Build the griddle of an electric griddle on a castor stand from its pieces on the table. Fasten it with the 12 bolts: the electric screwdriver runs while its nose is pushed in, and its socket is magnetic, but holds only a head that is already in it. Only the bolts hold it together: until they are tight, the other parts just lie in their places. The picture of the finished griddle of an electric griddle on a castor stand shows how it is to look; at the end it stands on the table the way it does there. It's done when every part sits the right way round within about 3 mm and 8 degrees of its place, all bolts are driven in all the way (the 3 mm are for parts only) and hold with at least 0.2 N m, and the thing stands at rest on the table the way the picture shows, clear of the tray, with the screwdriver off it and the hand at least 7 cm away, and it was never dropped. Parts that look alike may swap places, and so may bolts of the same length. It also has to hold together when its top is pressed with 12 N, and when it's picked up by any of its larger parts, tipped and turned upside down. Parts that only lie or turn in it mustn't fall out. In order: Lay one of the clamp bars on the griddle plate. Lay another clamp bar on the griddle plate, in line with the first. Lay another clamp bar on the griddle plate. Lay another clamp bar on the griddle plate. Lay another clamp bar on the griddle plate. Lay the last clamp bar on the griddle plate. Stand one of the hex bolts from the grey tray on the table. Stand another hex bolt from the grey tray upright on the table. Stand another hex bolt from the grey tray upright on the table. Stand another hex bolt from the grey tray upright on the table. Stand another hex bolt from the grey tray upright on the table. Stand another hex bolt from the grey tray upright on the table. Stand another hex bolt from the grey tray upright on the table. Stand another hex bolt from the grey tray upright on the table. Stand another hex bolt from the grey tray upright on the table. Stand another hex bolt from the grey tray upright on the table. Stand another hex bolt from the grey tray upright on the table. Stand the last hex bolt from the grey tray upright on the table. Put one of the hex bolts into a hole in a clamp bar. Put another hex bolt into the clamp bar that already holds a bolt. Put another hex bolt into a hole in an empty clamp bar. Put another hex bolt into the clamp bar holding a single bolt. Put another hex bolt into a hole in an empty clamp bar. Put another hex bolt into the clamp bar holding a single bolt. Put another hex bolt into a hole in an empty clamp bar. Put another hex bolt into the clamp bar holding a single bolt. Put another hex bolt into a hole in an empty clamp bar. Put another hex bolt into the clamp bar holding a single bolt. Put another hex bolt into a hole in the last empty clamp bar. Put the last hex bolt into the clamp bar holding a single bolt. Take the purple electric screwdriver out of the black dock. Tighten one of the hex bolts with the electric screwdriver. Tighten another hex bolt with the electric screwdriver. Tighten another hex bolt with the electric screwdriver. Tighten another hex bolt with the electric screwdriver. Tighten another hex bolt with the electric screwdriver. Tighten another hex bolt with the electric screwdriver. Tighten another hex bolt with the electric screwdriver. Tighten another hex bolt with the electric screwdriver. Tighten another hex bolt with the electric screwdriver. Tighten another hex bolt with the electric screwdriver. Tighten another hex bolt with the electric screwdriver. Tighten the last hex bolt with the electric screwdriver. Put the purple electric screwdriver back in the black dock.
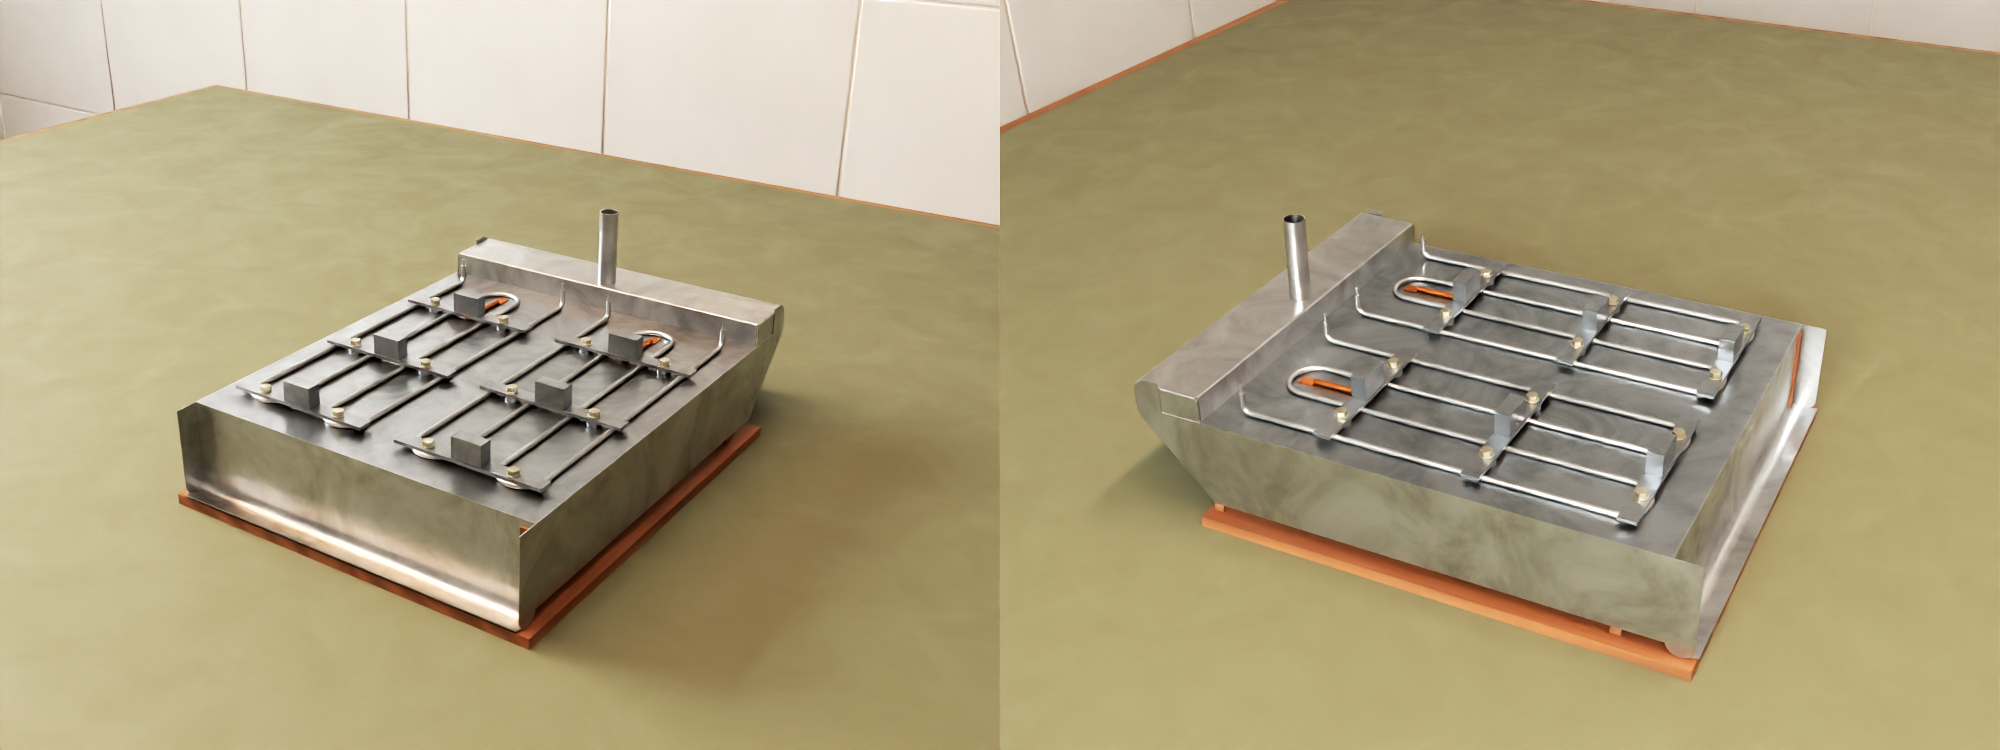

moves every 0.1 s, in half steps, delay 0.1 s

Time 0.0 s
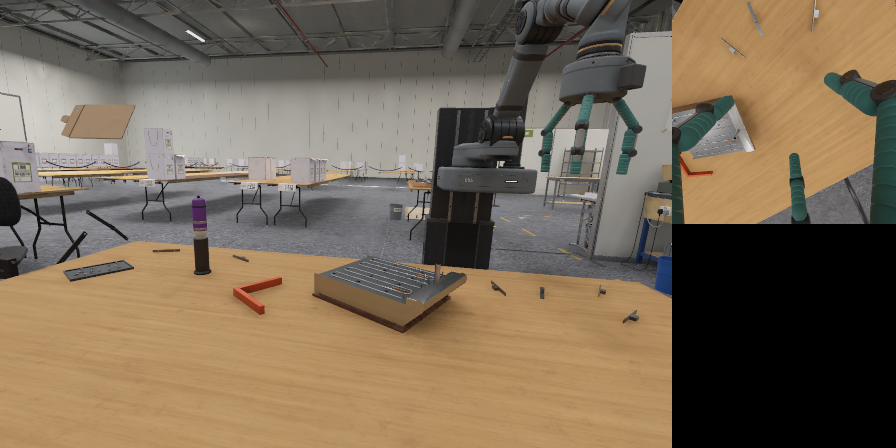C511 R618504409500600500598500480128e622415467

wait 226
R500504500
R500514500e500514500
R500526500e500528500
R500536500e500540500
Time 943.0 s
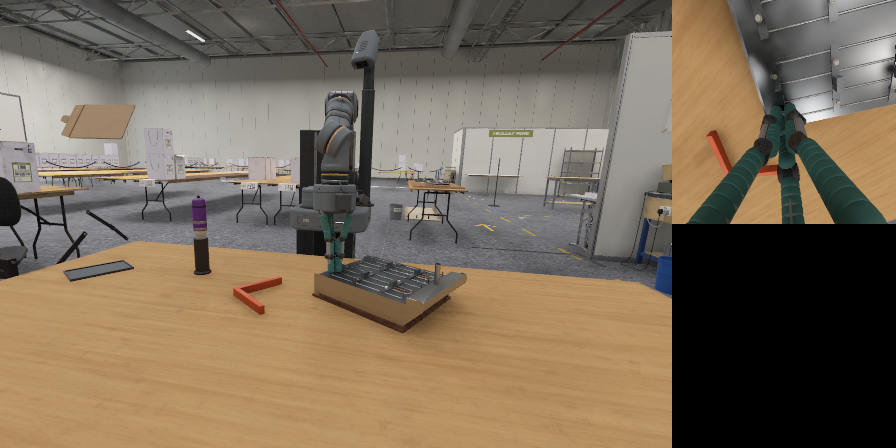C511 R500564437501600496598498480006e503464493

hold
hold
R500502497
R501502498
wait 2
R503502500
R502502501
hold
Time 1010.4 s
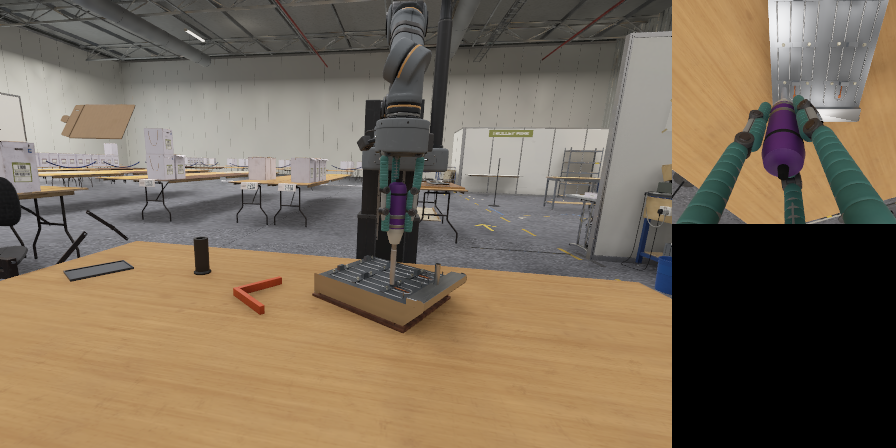C511 R531531411499600500498500600036e539422458

hold
hold
R500498500
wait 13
R500494500
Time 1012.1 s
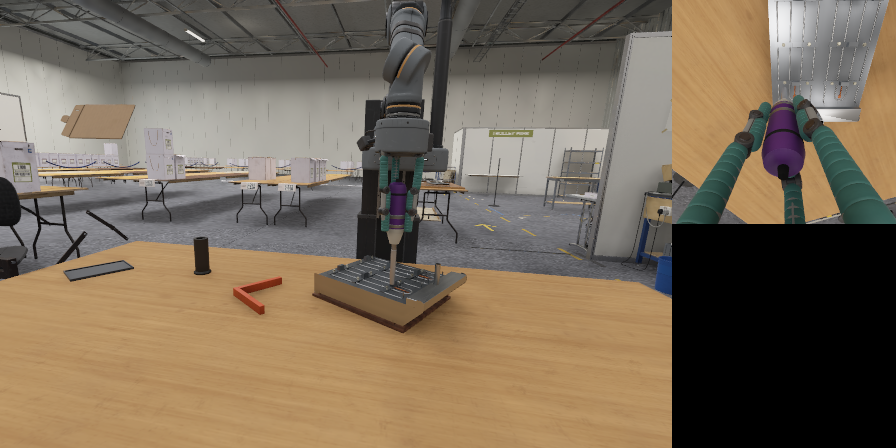C511 R531531411499600500498500600036e539422458

R500490500
R500484500
R499476502
R500476500
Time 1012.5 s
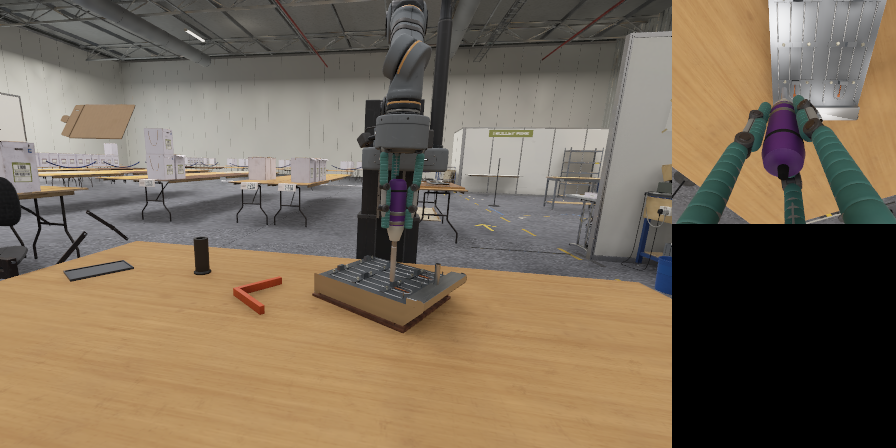C511 R531528411499600500498500600036e539420459

R500484500501500498500
R500494497
R500502497
R501506498
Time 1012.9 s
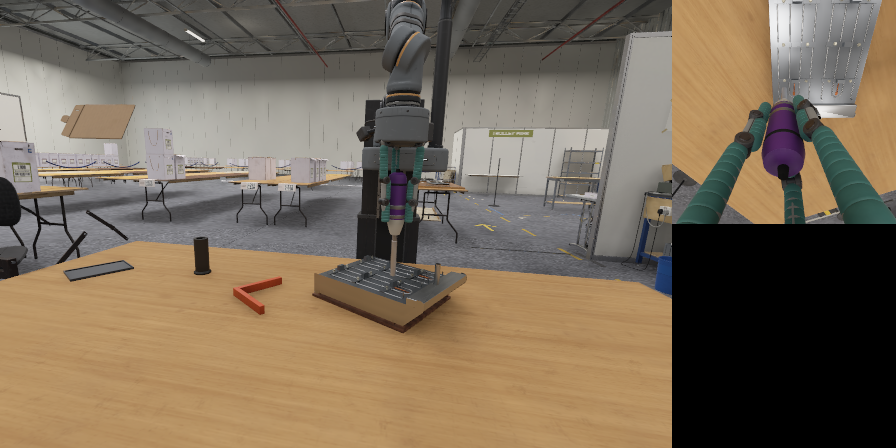C511 R531526410500600500498500600036e539420459

R500506500
R500504500
hold
hold
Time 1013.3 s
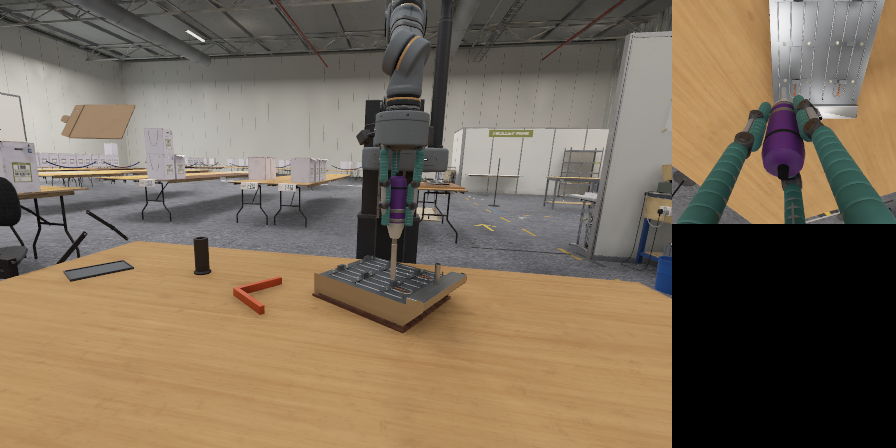C511 R531528410500600500498500600036e539421458

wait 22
R500498503
R499504512495500504500
R498508523491500506500
R500510527491500506500
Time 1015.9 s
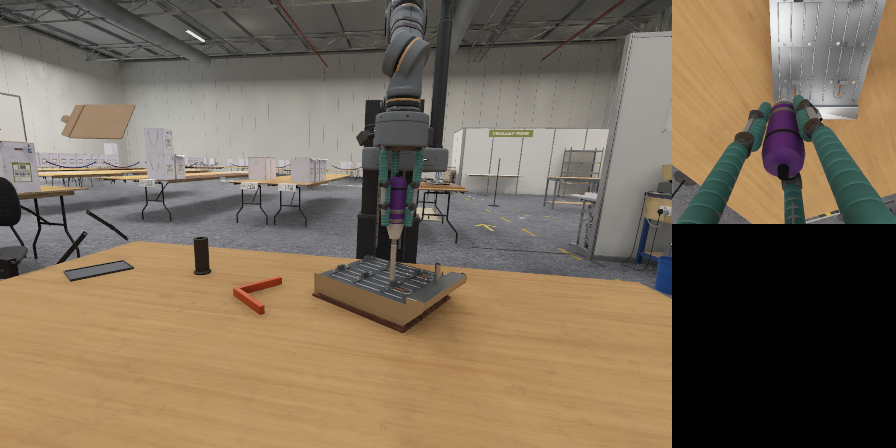C511 R531529411499600499498501600036e539420459

R498510523492500507500
R498508513
R501504506
hold
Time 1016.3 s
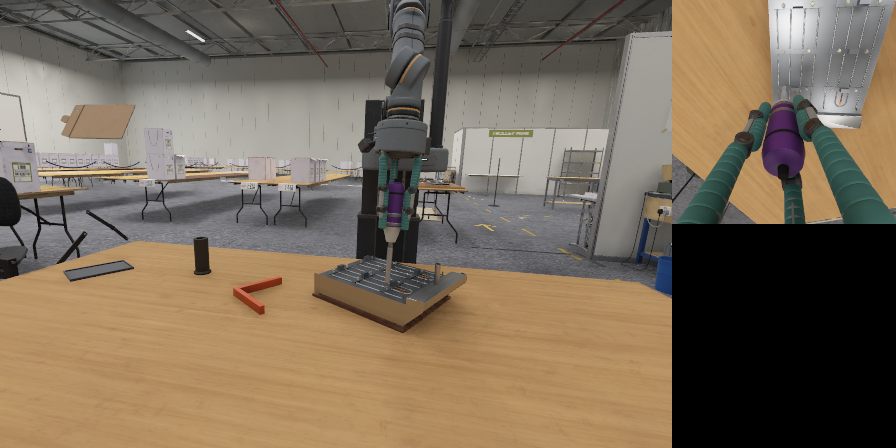C511 R530532416495600493498507600036e541416462

hold
R500498500
hold
hold
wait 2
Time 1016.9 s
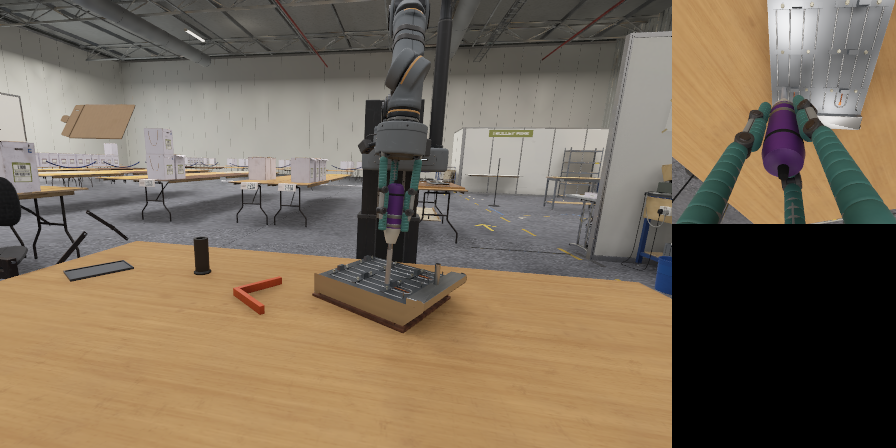C511 R530532416495600493498507600036e541416462

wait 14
R503496500499500502500
hold
R502498501
hold
hold
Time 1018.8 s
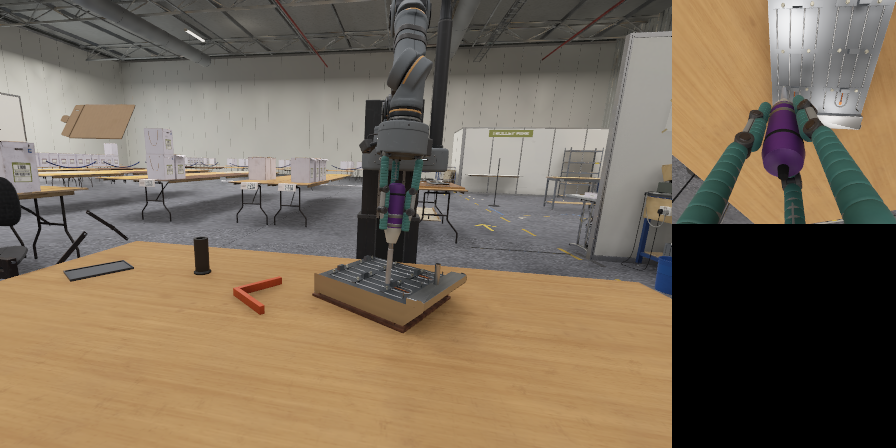C511 R531532416494600493498507600036e541416462

hold
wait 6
R500504500
R500510500
R500510500e496512502
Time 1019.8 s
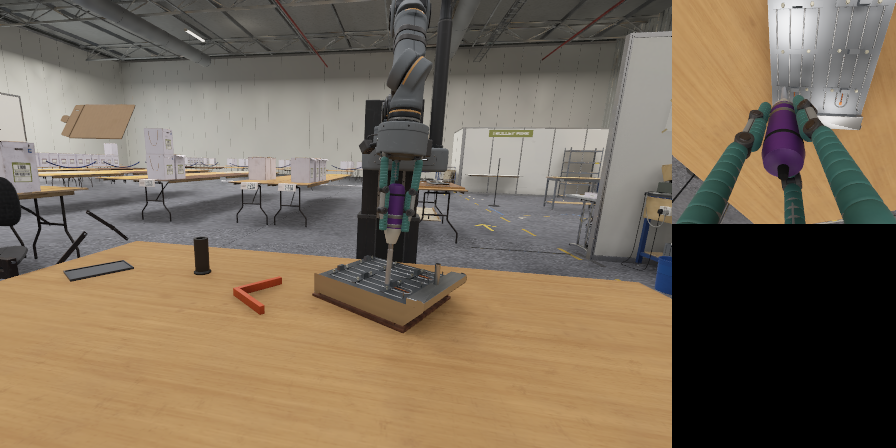C511 R531533416494600493498507600036e541417461

R502506501
R500496500e501496498
R500496500
hold
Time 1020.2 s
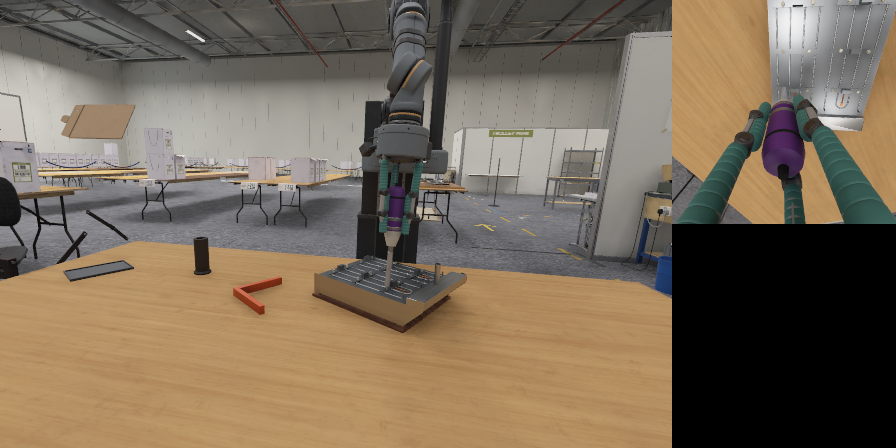C511 R531533416494600492498507600036e541417462

hold
hold
hold
hold
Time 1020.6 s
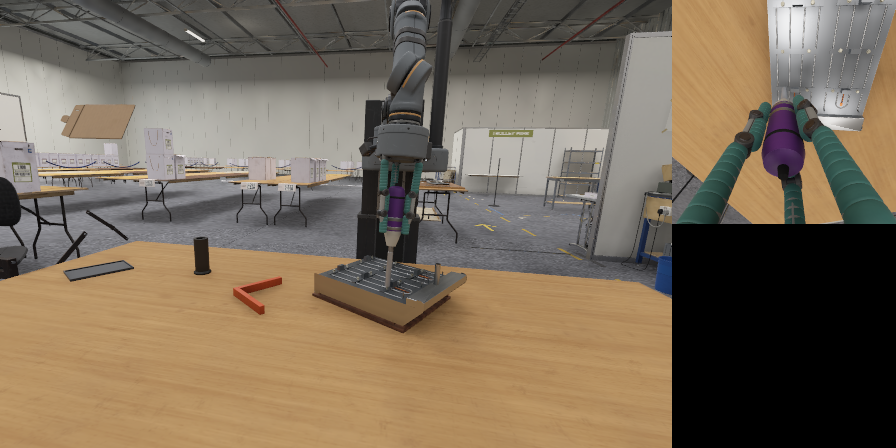C511 R531533415494600493498507600036e541417461

hold
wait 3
R498498499501500498500
R495498496502500497500
R492500494505500496500
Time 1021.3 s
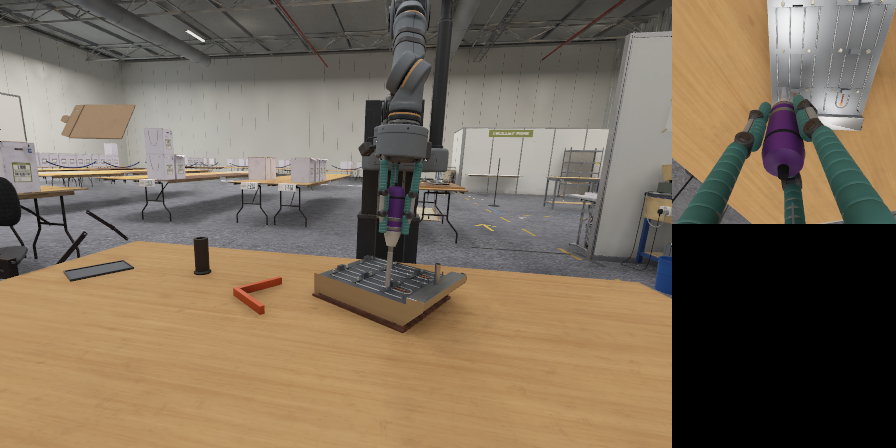C511 R530533415495600494498506600036e540418461

R492500491506500495500
R490500490506500495500
R492500491504500495500
R493500492502500497500
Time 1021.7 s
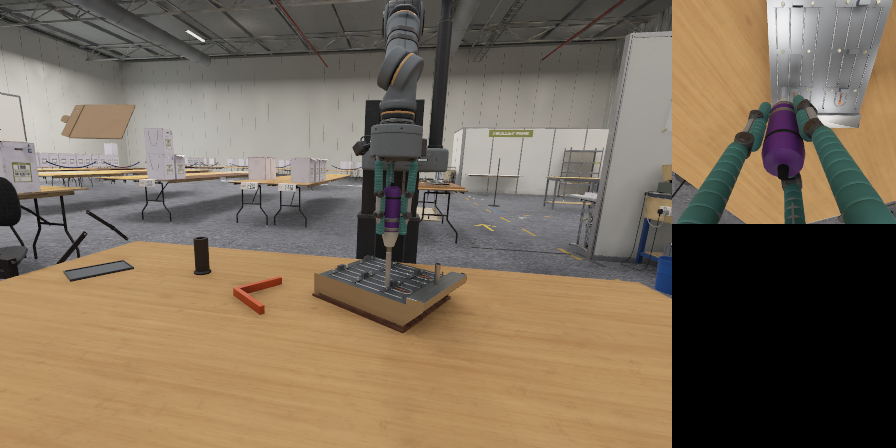C511 R529533413500600499498501600036e537421459

hold
hold
R498500499
hold
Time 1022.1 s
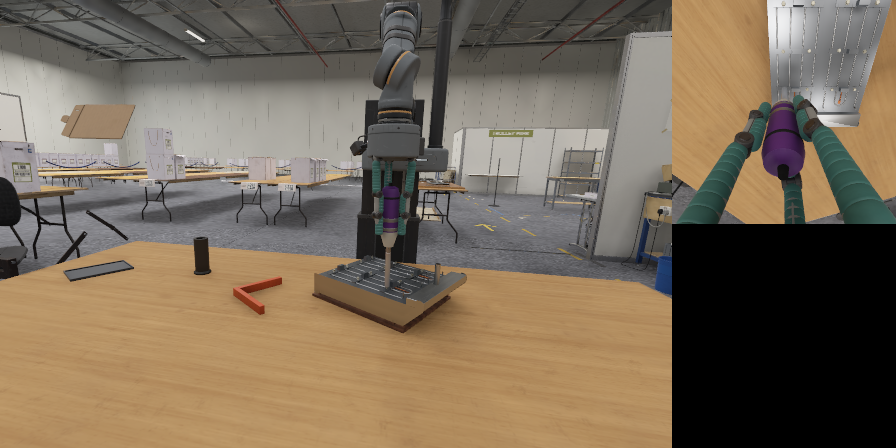C511 R528533413501600500498500600036e536422458

hold
hold
hold
hold
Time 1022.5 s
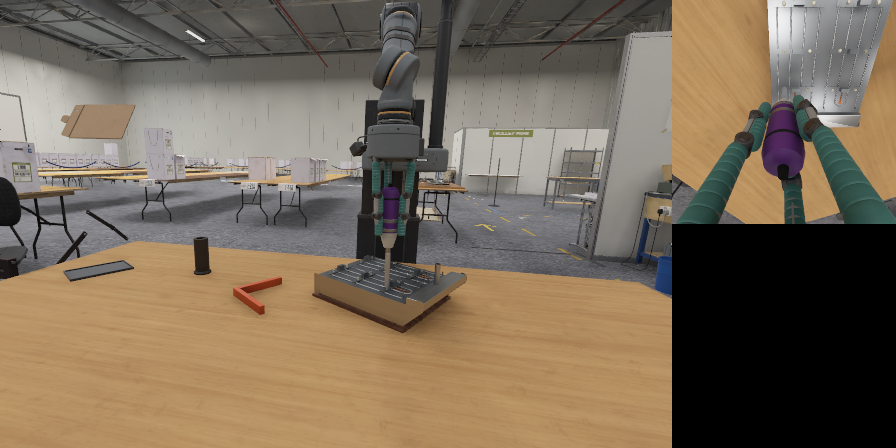C511 R528534413501600500498500600036e536423458

R500496500
hold
hold
hold
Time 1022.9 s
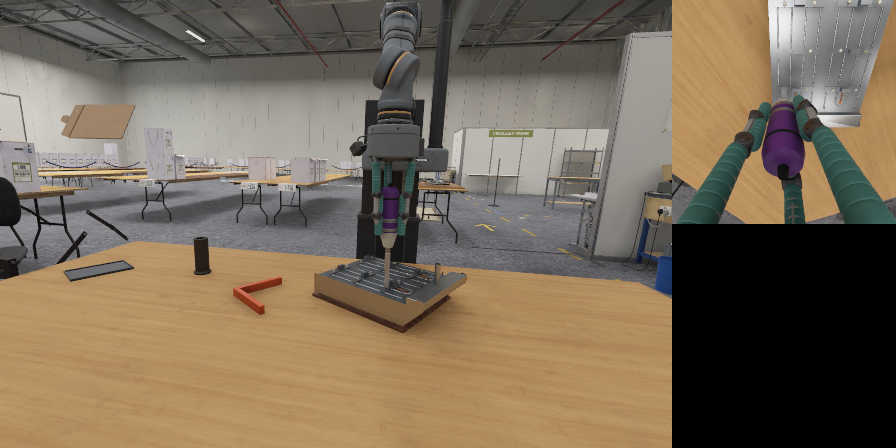C511 R528534413501600500498500600036e536422458

hold
hold
hold
hold
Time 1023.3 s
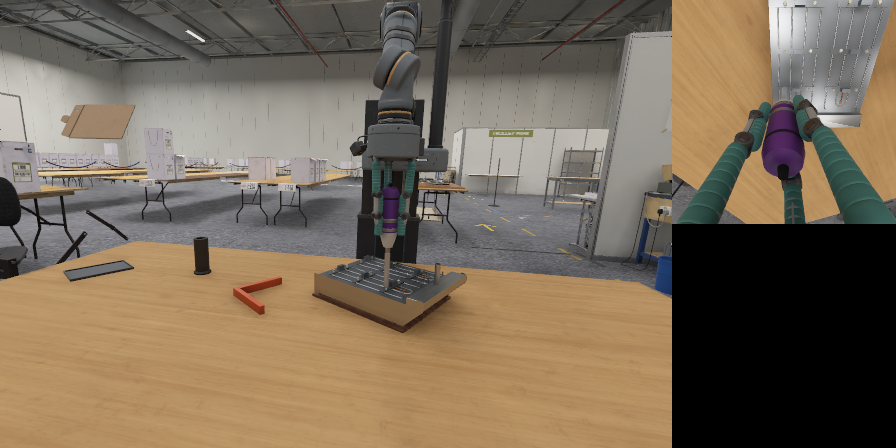C511 R528533413500600499498501600036e536422458

hold
hold
hold
hold
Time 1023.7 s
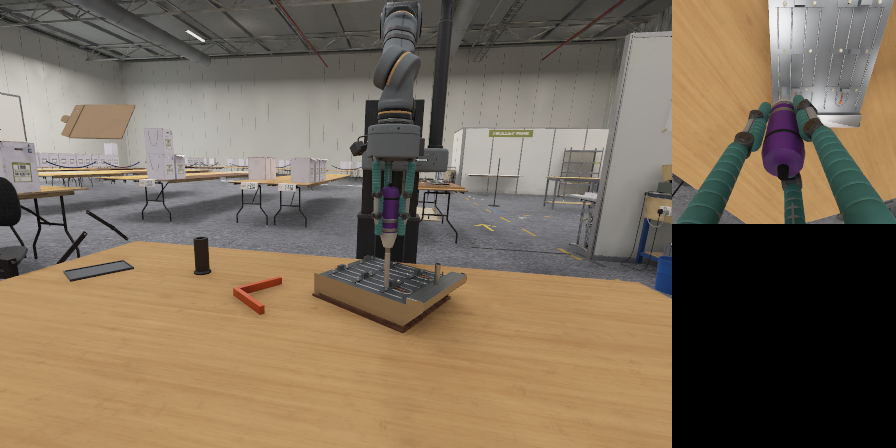C511 R528533413500600499498501600036e536422458

hold
hold
R500498500
R500498497503500500500
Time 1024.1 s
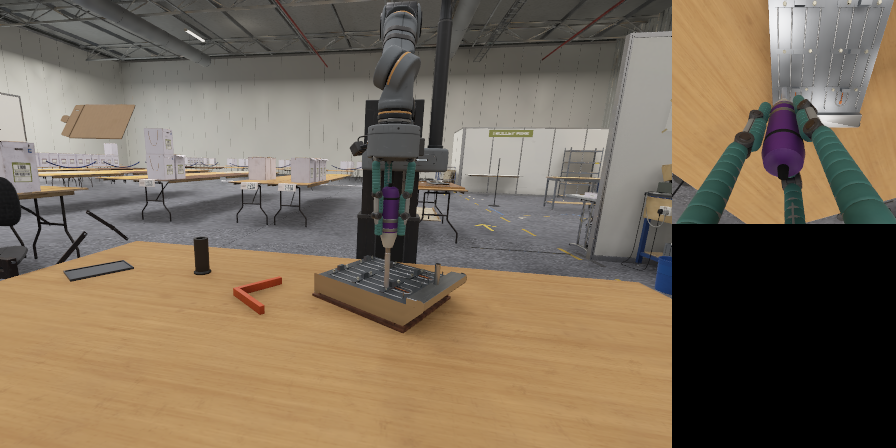C511 R528534413501600499498501600036e536422458

R500500497
R500502500
R500502503
hold
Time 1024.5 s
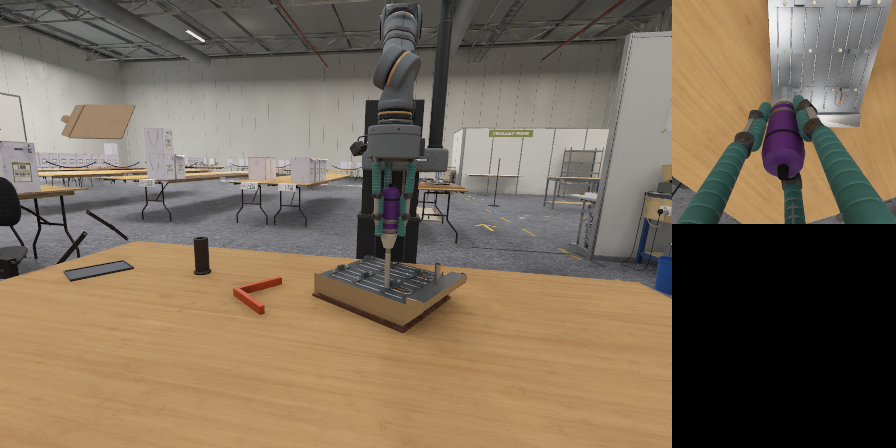C511 R528534412501600500498500600036e536423457

hold
R500500500
hold
R500500500
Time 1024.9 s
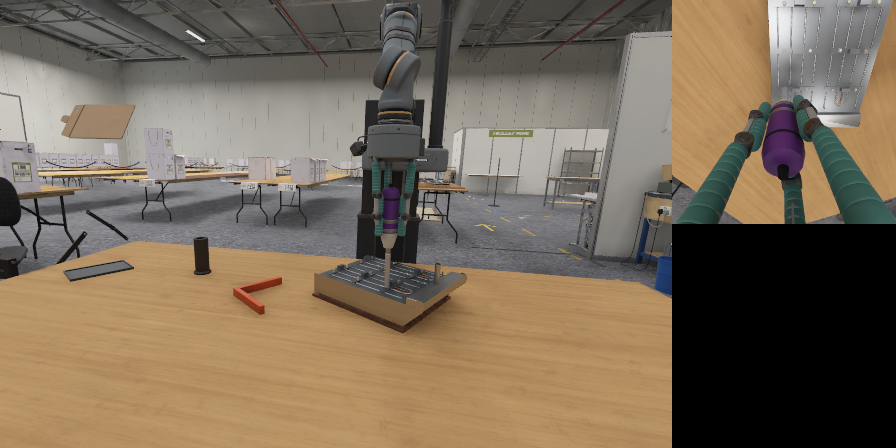C511 R528534412501600500498500600036e536423457

hold
hold
hold
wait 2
Re486502499
